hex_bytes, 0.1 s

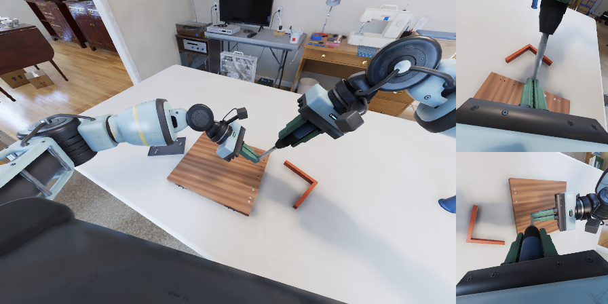R 156 272 274, -48 87 12, -84 -50 21, 32. L 85 379 291, 77 61 -20, -25 0 -97, 2. Base. Head 14 50. Camera 1255, 0 77 64, 100 0 0

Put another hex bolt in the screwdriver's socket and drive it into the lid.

800800800800800800FFF800800800800800800E98800800800800800
